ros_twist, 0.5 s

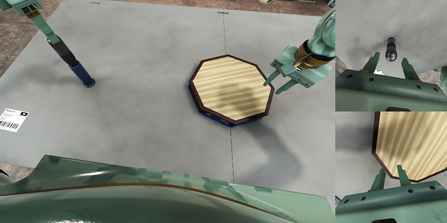R 488 -300 111, 4 0 -100, 62 78 3, 34. L 491 392 233, 0 1 -100, -61 -79 -1, 62. Base. Camera 170 8 490, 43 6 -90, 14 -99 0

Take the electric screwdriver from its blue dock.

right_twist: {linear: {x: 0.000, y: 0.000, z: 0.000}, angular: {x: 0.00, y: 0.00, z: 0.00}}
right_gripper: {position: 0.034}
left_twist: {linear: {x: 0.001, y: -0.002, z: -0.114}, angular: {x: 0.00, y: 0.00, z: 0.00}}
left_gripper: {position: 0.062}
cmd_vel: {linear: {x: 0.000, y: 0.000}, angular: {z: 0.000}}
